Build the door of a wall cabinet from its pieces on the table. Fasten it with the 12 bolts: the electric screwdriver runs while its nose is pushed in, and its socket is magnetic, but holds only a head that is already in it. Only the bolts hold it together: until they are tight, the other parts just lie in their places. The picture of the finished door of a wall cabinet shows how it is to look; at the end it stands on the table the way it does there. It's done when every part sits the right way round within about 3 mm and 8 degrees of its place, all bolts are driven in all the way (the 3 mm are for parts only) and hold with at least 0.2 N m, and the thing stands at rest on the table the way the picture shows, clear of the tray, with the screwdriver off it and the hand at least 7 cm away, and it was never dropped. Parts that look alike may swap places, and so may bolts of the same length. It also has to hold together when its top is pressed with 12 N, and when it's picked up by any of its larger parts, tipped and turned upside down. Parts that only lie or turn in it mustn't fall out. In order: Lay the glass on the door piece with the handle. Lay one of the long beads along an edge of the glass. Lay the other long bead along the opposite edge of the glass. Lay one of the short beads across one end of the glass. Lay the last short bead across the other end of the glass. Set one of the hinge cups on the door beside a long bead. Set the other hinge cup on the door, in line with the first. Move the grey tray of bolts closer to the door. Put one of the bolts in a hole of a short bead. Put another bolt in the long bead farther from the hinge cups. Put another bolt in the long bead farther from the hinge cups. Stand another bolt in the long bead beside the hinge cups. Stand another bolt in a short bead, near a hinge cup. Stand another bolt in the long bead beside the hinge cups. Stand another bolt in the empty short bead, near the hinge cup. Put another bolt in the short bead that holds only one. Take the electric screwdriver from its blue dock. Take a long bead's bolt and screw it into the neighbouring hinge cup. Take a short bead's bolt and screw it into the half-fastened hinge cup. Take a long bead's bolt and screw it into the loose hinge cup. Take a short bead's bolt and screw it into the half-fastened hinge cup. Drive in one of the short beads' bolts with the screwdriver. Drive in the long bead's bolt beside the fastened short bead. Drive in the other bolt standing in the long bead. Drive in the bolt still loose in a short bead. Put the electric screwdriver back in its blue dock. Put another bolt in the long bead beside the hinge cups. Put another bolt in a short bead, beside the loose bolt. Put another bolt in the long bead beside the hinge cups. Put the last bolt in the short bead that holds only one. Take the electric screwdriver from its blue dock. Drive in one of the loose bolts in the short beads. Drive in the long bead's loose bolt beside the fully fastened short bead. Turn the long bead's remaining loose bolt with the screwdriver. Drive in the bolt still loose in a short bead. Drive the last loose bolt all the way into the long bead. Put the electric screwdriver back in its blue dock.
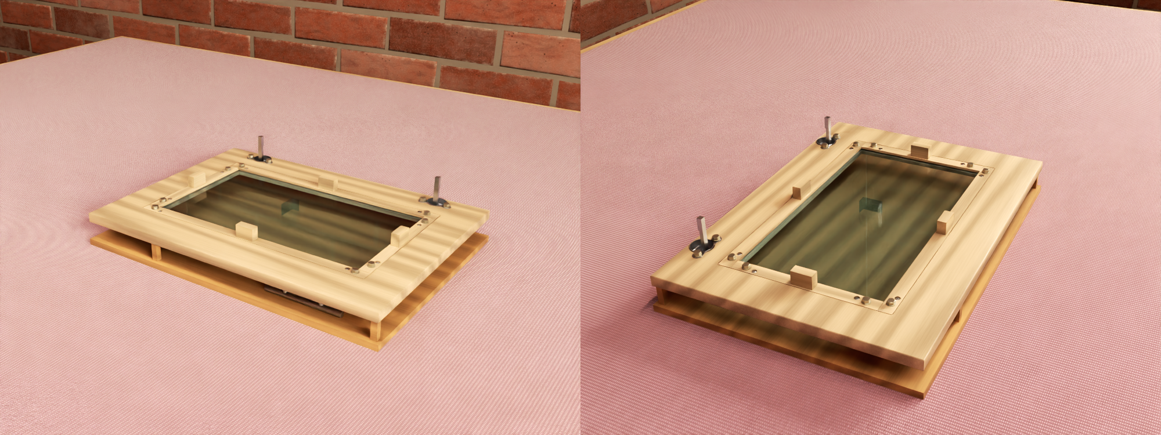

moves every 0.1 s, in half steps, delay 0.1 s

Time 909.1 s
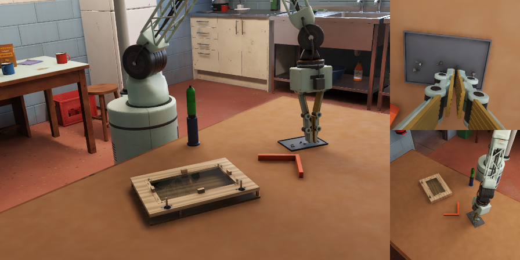C520 R598633582503599488596500529012e540448621

R506494484
hold
R501500496
hold
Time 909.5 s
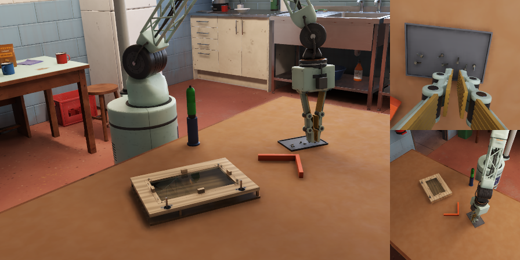C520 R599632579503599489596500529010e539449619

R500500500
hold
hold
hold
hold
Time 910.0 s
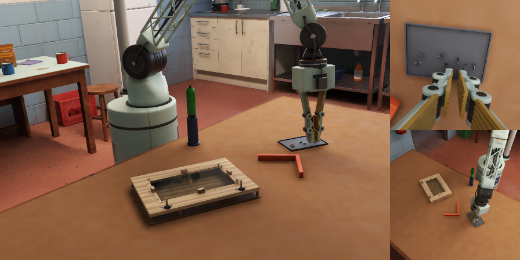C520 R599632579503599488596500529010e539448619

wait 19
R500498500500502500500
R499494498
R499490498500504500490
R499492498500508500500
R499498498500510500500
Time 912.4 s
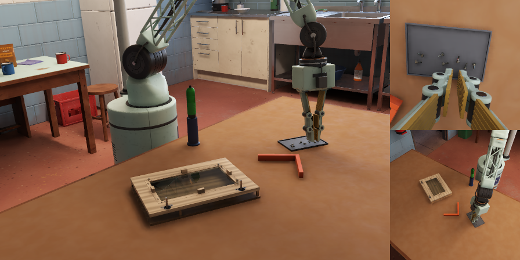C520 R598630579503599488597500526010e538448619

R501506498500508500500
R501510498
R500508500
R500502500
